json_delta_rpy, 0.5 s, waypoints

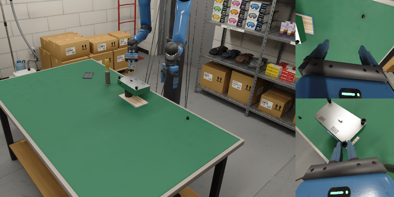R 375 10 181, 49 56 -67, 75 -66 0, 19. L 439 462 252, 0 0 -100, 0 100 0, 94. Base. Camera 1559 1483 965, -60 -64 -48, -75 67 3

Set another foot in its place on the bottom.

{"right": {"position": {"x": 18.1, "y": 14.7, "z": -11.2}, "grip": 0.00}, "left": {"position": {"x": 0.4, "y": 0.1, "z": -0.2}}, "base": {"forward": 0.0, "left": 0.1, "turn_left": 0.0}}
